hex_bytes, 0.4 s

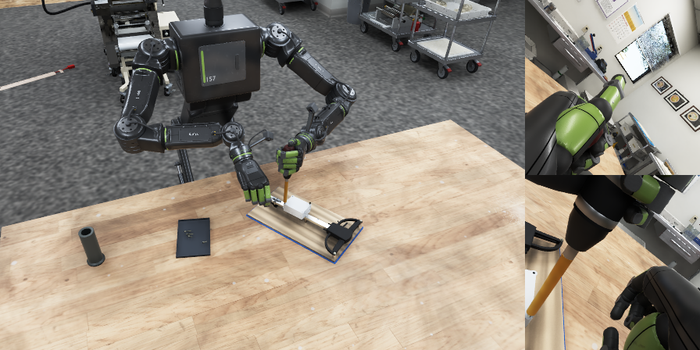R 7 815 891, 16 96 -25, 40 -29 -87, 2, tips 18 34 106, 18 60 108, 7 44 74, -10 40 66, -21 39 59. L 21 654 917, -92 -10 -37, -38 9 92, 0, tips 66 -95 79, 21 -39 75, 5 -32 67, -11 -31 66, -29 -45 75. Base. Camera 907, 0 62 79, 100 -1 0

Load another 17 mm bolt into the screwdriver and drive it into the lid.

800800800800800800FC38008008008008008008008008008008008008008008007B47FA7FD800800800FFF800800800800800800800800800800800800800800800800800800
